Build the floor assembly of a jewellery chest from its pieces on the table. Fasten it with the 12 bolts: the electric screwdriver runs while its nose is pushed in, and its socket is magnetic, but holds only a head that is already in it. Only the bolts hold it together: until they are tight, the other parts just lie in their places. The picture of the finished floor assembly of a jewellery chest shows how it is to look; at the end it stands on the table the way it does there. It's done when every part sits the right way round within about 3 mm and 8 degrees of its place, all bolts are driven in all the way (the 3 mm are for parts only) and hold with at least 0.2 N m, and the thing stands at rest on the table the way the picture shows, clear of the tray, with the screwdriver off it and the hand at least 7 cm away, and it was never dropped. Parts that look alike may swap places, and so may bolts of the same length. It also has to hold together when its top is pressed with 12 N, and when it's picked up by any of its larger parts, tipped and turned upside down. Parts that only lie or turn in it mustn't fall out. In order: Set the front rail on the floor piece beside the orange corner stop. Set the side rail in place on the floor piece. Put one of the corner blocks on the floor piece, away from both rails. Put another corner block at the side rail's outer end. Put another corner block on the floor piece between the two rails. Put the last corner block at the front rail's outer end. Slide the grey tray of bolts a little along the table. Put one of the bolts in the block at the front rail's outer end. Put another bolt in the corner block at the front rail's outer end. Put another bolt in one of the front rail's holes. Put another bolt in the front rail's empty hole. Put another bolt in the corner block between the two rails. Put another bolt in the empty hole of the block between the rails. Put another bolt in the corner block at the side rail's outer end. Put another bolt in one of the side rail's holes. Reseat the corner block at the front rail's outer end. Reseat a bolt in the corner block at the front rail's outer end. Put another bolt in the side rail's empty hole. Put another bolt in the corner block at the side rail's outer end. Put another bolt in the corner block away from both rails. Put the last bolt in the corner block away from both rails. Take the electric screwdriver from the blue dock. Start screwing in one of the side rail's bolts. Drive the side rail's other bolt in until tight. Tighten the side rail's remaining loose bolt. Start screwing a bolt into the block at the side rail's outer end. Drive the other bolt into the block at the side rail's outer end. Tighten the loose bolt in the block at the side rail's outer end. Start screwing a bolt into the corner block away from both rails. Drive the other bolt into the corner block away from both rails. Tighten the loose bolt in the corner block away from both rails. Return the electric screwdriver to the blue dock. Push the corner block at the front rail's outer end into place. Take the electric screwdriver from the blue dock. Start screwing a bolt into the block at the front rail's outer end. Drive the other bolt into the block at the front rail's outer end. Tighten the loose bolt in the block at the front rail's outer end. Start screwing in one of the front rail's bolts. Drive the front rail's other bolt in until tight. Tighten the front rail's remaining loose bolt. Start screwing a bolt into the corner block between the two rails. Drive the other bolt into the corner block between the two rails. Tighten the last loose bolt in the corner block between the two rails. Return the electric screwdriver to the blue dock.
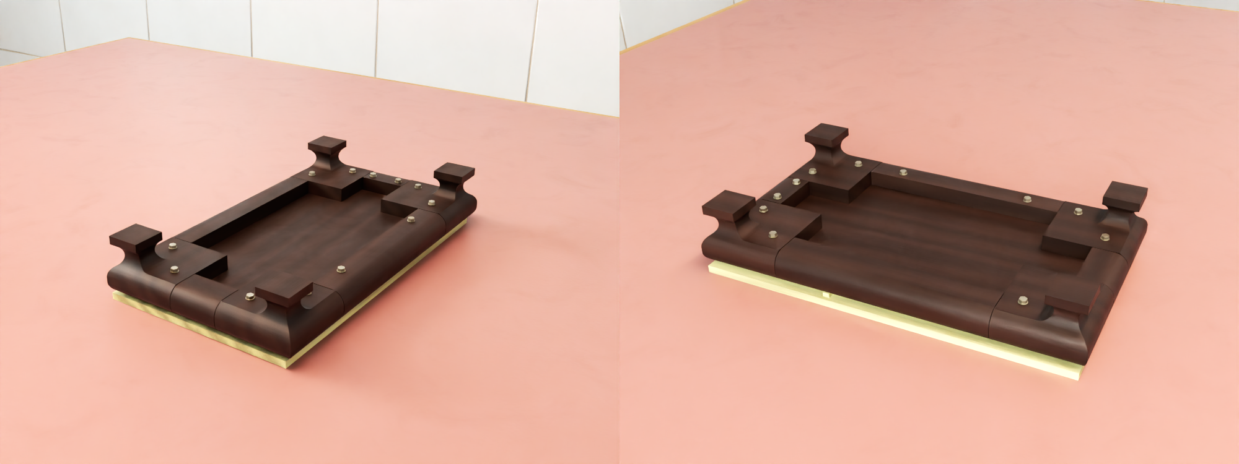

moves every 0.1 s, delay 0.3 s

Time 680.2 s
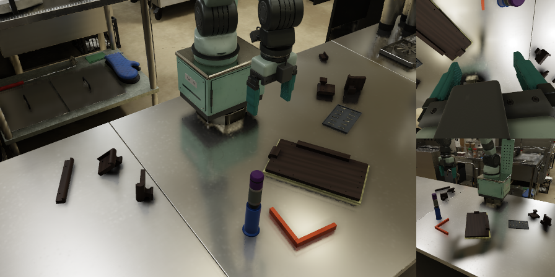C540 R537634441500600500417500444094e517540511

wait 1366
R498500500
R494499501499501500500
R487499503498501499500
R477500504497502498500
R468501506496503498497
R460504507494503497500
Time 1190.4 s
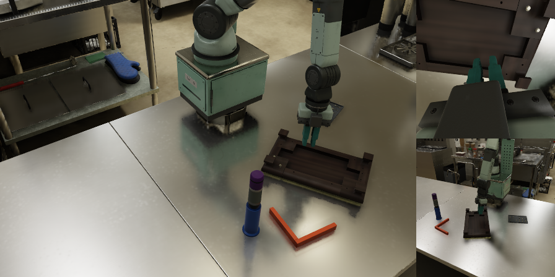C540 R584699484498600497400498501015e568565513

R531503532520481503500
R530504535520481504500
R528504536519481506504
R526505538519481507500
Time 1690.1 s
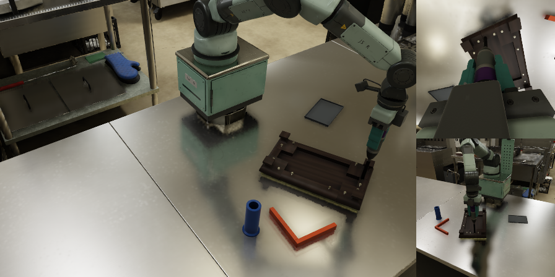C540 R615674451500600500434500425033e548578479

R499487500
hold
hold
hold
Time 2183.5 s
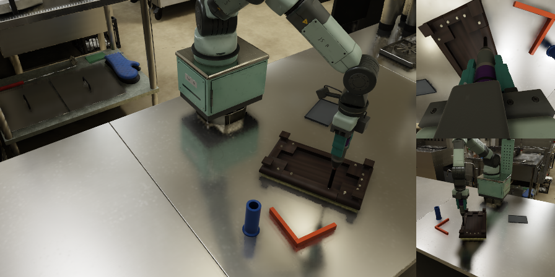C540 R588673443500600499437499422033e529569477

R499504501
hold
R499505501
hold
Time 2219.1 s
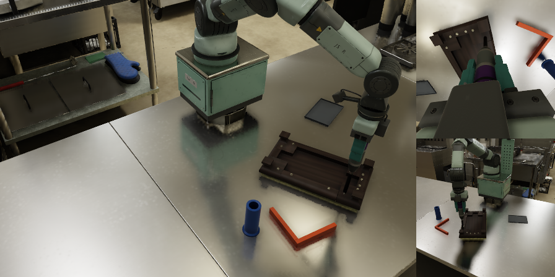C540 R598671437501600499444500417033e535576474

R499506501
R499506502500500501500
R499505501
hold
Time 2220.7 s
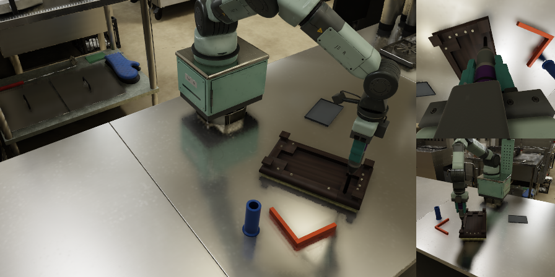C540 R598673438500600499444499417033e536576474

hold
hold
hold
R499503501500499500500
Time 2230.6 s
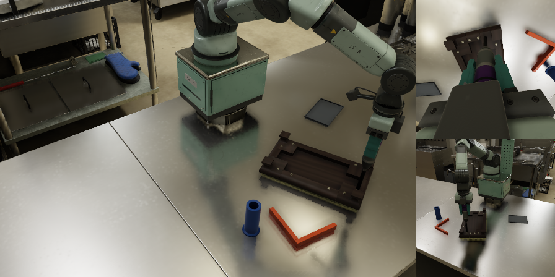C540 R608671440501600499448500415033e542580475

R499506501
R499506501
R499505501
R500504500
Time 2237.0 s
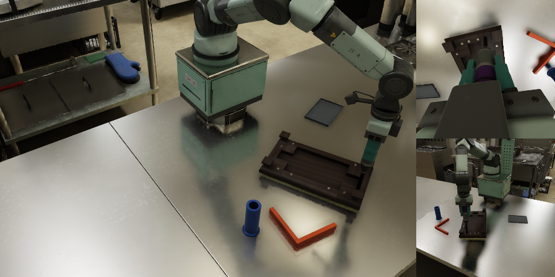C540 R608675440501600499448499415033e543581475

R500497501500496500500
R500490500
R500488500501499500500
R500490500
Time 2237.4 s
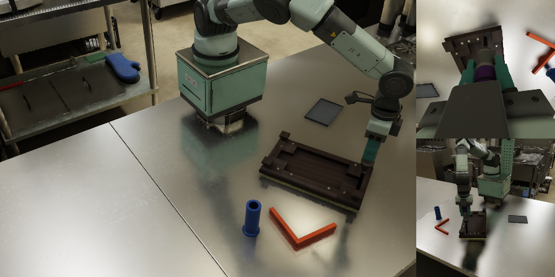C540 R608674440501600499451499413033e542580475

R500497500
hold
hold
hold
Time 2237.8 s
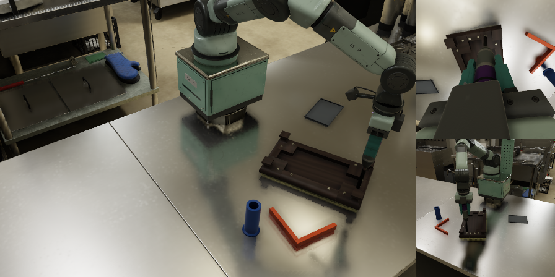C540 R608671440501600499452500412033e542579475

R499497499
R497493498
R491489496
R482489493501500500500
R478492491502500500500
R481497492
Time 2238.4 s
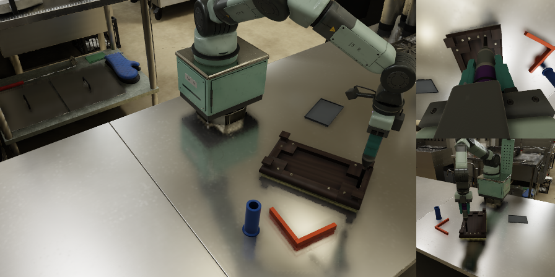C540 R606668440501600499452500412033e540577475

R488499495501500500500
hold
hold
hold
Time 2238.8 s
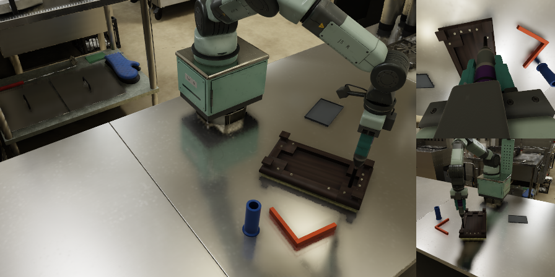C540 R599667436501600502452502412033e534576474

R500500500
hold
hold
hold
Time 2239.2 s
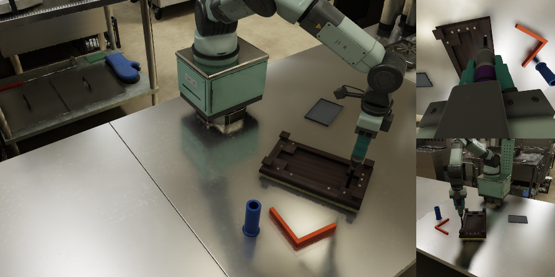C540 R599667436501600502452502412033e534576474

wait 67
R500501500
R499504501
R499507501
R499508501
R500507501
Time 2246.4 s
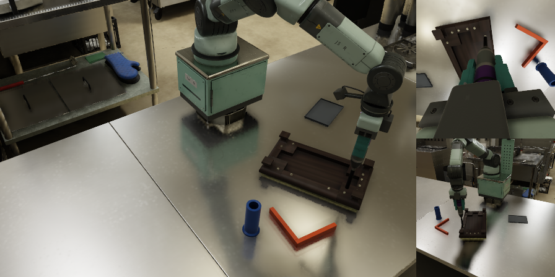C540 R598668436501600502452502412033e534576474

R500505500e499504497
R500503500
R500501500499500500500
hold
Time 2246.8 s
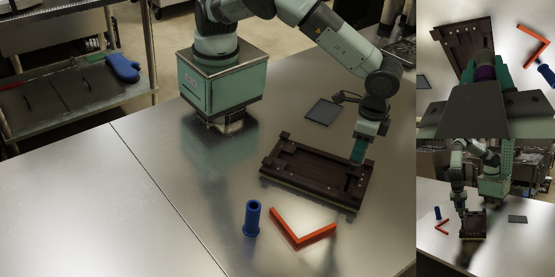C540 R598671437501600502452502412033e535577473

R500499501
hold
R500500501499500500500
hold
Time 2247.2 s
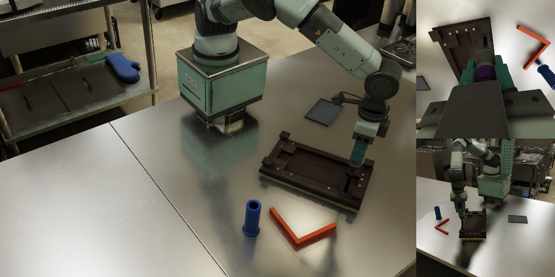C540 R598672437501600501452501412033e535577473

R500500501
hold
R500500500
R500501501499500500500
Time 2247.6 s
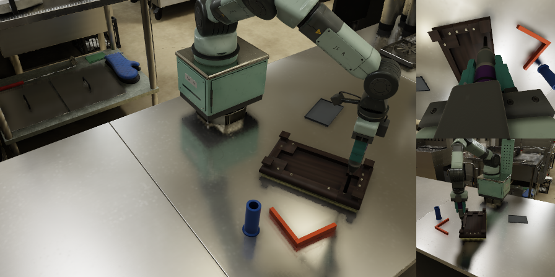C540 R598672437501600500452500412033e535577473

R500502501
R500502501
R499504500
R499505501
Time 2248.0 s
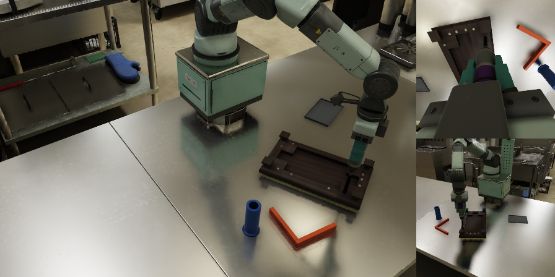C540 R598673437501600499452499412033e535577474

R499506501
hold
R500505500
hold
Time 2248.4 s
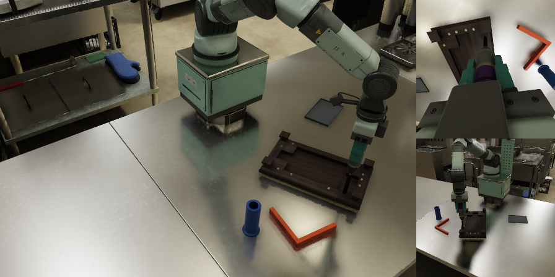C540 R598673438501600499452499412033e535577474

hold
hold
hold
hold
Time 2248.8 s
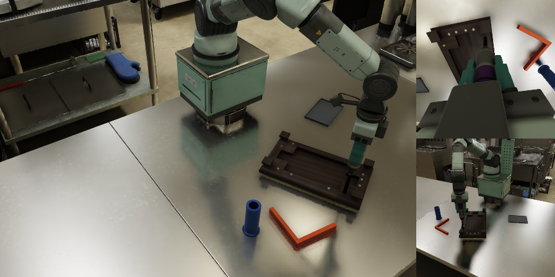C540 R598674437501600499452499412033e535577473

hold
hold
hold
hold
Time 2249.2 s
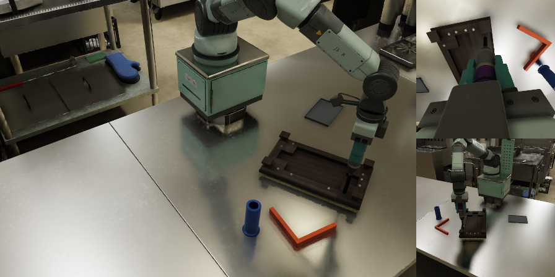C540 R598674437501600499452499412033e535577473

hold
hold
hold
hold
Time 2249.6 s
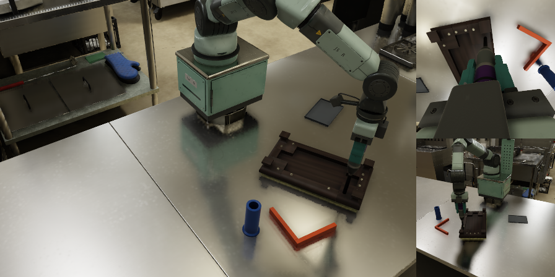C540 R598674437501600499452499412033e535577473

hold
hold
R499504501
R499505501
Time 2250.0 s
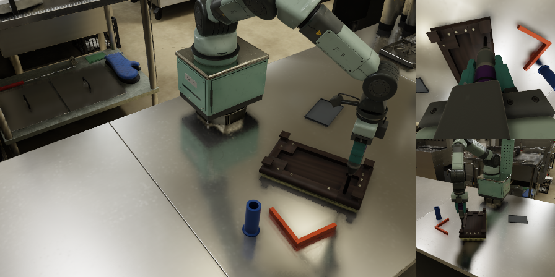C540 R598674437501600499452499412033e535577473

hold
hold
hold
hold
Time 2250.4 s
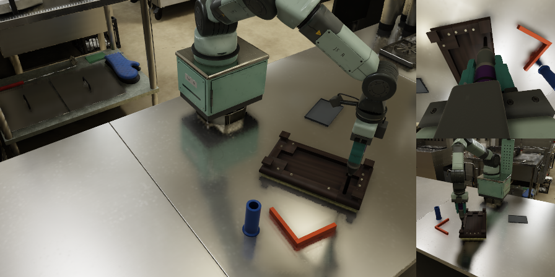C540 R598674438501600499452499412033e535577473

hold
hold
R500505500
hold
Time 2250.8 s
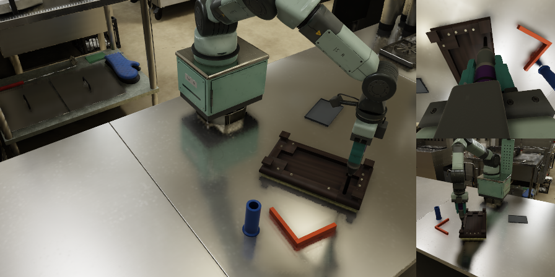C540 R598674438501600499452499412033e535577473

hold
R499504501
hold
hold
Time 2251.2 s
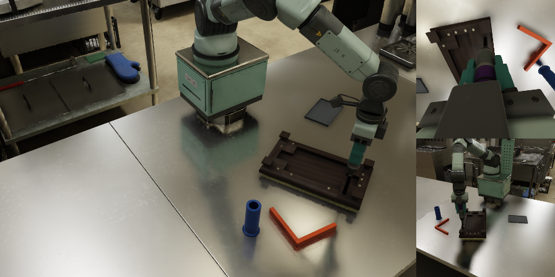C540 R598674437501600499452499412033e535577473

hold
hold
hold
hold
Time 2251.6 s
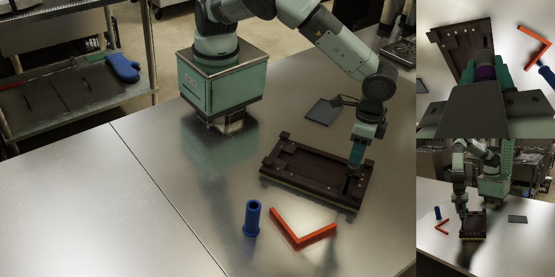C540 R598674438501600499452499412033e535577473

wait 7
R499502501500498500500
R500499501500496500500
R500492500
R500487500
R500488500501499501500
hold
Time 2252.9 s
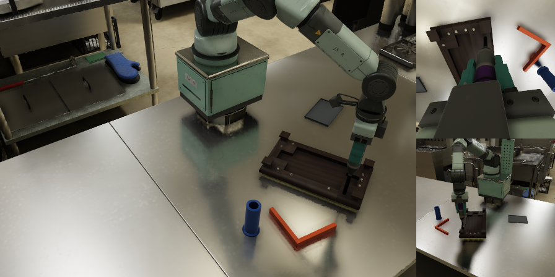C540 R598673438501600498455499411033e535577474

R501499500500500500500
hold
hold
R500498499
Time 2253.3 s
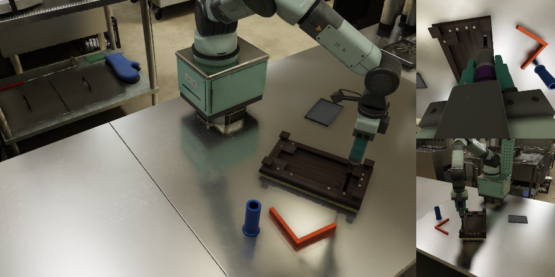C540 R598670438500600499456499410033e535576474

R500494499
R500490498501500500500
R501489497502500499500
R501492497502500499500
R500496499
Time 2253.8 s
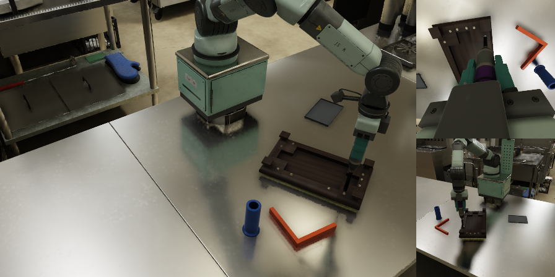C540 R598669437500600499455499410033e534575474

hold
hold
hold
hold
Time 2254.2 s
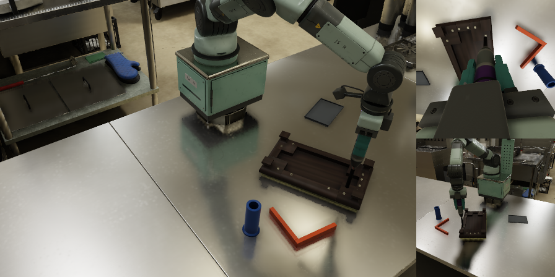C540 R599666437501600502455502410033e534575474

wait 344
R500498500
R499495500
R496490499
R490484497500502500500
R484478494500503500500
R474475490500504500500e479486504
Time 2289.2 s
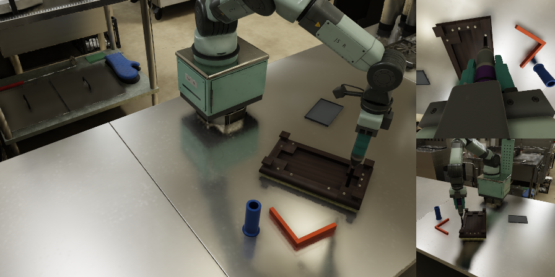C540 R598664436501600501455502411033e533574474

R466476488500506501500
R460480486500507501500
R458484486499507500500
R457487486499507500500
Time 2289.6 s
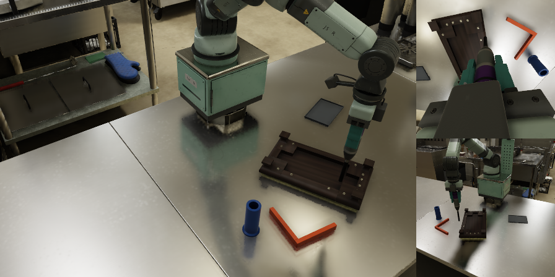C540 R585654432501600501448501414033e525568476

R456489485500508500500e473491504
R455490484500508501500
R454491484500508501500
R455493485499508500500
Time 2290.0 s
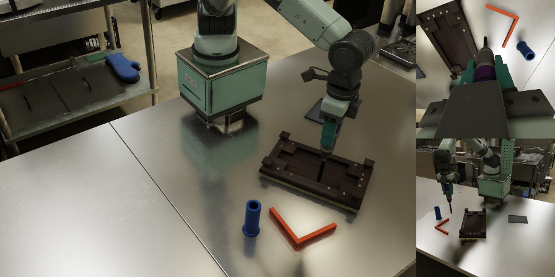C540 R569649426501600500440501420033e513562479

R456495485499508500500
R455498485500507501500
R458501486500507501500e479503499
R462503487499507500500
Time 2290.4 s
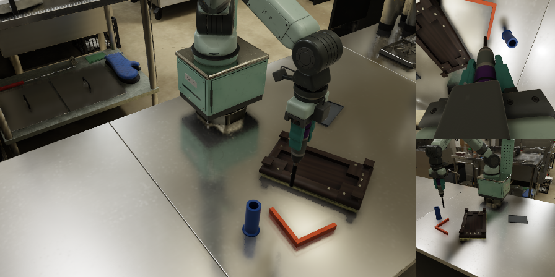C540 R546646418500600499430500429033e504560481

R471504490499505500500
R481504494500503500500
R490503496500502500500
R496501498
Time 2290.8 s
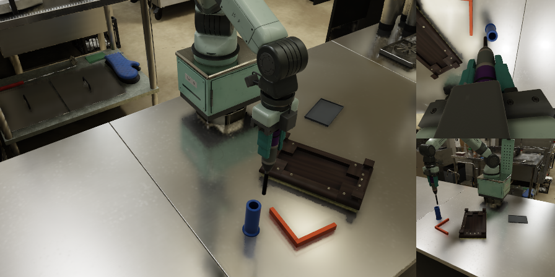C540 R532648412500600499424499435033e496561480

hold
hold
hold
hold
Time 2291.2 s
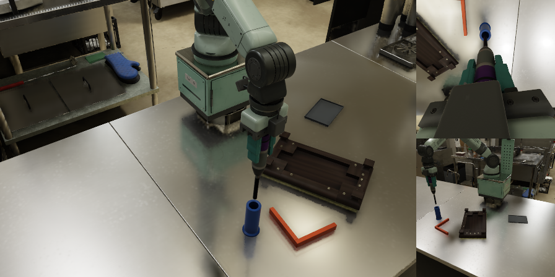C540 R530649412500600499423499436033e495562480

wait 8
R500500500
R500502500
R499506501
R499510501
R500514500
R501517500
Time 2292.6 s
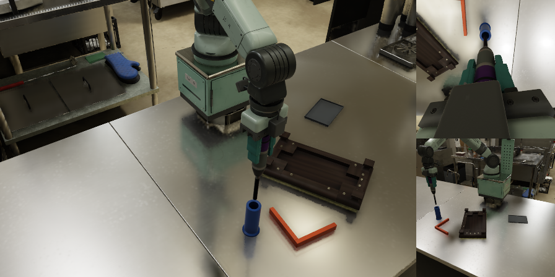C540 R530650412500600499423499436033e495562480

R500519501
R499523501
R500526500
R500527500
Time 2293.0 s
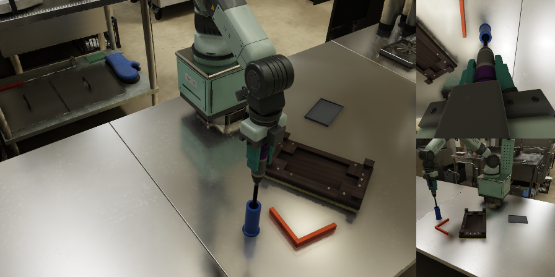C540 R530659412500600499423499436033e495565478

R500528500
R500527500
R500524500
R500517500
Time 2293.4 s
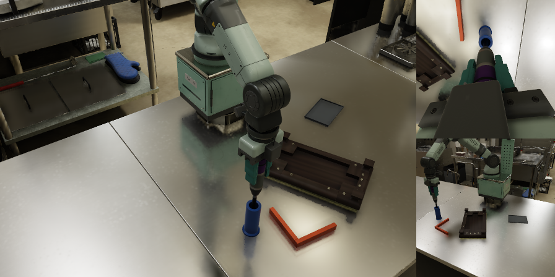C540 R530672412500600499423499436033e495570474

R500511500
R500508501
R500505500
R500502500
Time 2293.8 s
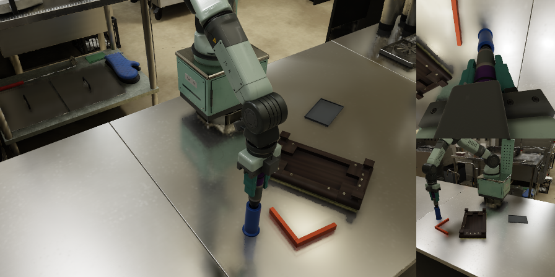C540 R530678412500600499423499436033e496574471

R500502500
hold
hold
hold
